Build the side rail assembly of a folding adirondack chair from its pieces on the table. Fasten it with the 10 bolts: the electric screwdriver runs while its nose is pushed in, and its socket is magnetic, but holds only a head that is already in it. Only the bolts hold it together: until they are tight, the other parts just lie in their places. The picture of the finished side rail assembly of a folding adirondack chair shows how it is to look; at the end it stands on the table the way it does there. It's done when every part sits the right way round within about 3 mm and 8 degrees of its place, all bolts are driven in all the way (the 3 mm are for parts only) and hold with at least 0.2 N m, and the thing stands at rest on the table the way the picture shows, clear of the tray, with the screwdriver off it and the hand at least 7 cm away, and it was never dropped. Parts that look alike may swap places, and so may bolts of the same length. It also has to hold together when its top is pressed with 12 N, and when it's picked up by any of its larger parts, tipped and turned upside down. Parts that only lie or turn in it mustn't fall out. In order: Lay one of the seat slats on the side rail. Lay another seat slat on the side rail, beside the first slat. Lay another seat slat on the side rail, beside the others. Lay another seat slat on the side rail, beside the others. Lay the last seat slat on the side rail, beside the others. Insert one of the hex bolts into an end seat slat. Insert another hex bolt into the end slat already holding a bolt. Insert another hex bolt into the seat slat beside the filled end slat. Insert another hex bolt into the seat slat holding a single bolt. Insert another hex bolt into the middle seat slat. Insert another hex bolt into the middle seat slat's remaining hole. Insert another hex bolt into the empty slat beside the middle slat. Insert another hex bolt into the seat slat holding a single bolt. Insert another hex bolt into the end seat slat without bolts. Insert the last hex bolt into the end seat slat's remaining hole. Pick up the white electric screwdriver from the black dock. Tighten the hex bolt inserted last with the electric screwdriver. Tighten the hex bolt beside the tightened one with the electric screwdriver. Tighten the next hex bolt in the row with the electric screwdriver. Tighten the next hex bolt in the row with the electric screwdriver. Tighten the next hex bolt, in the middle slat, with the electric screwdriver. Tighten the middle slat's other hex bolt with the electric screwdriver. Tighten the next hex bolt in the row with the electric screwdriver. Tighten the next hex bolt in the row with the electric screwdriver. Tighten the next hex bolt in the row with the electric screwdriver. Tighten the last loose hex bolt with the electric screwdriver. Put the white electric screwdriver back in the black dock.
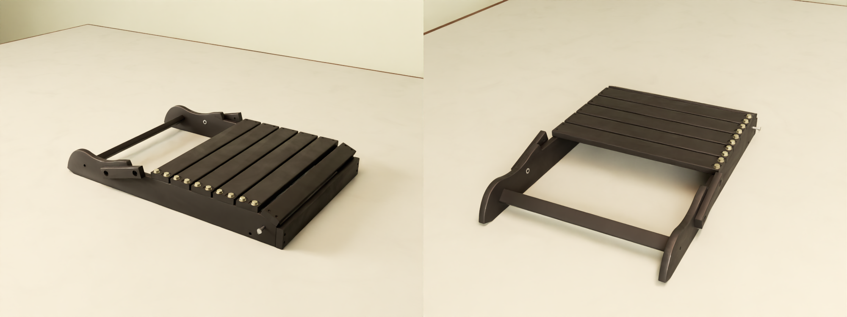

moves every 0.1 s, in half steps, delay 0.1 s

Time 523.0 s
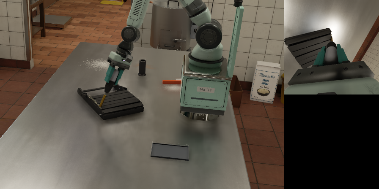C525 R477684661467592480420462454034e527557693

R469480494516500472500
R468486495516500472500
R467488498518500471500
R470492501516500472500
